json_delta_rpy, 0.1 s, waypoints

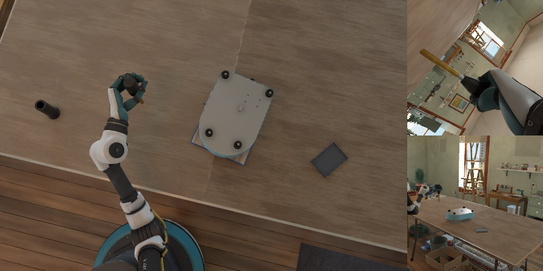R 586 -410 289, 26 -97 -2, 97 26 -2, 0, tips 14 38 123, 21 53 124, 4 47 121, -12 49 120, -28 60 108. Base. Camera 191 -407 1259, 17 -9 -98, -46 -89 0

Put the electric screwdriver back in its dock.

{"arm": {"position": {"x": -1.3, "y": -0.8, "z": 0.3}, "rotation": {"roll": 0.4, "pitch": 0.2, "yaw": 0.2}, "thumb": {"thumb_x": -0.5, "thumb_y": 19.0, "thumb_z": -7.0}, "index": {"index_x": -0.9, "index_y": -9.9, "index_z": -3.8}, "middle": {"middle_x": 0.0, "middle_y": 0.5, "middle_z": -0.3}, "ring": {"ring_x": 0.4, "ring_y": -0.4, "ring_z": -0.6}, "little": {"little_x": -0.2, "little_y": -2.2, "little_z": 0.2}}, "base": {"forward": 52.3, "left": 66.9, "turn_left": 12.4}}
